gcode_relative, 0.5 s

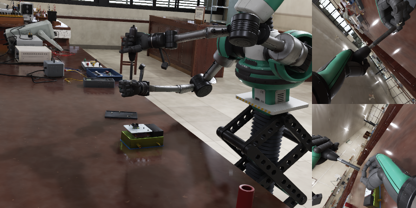R 589 -146 182, 11 96 24, 99 -11 0, 0, tips 18 41 106, 19 53 108, 7 45 64, -10 42 57, -22 41 52. L 654 -154 335, 99 -8 -10, 9 99 14, 0, tips 35 -64 103, 20 -40 66, 5 -38 66, -9 -34 61, -22 -33 59. Base. Camera 1105 1400 540, -37 -89 -26, -93 36 8

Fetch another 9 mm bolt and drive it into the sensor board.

T1 G91 G1 X1.0 Y0.6 Z6.1 A-0.1 B0.0 C-4.4 S0.0
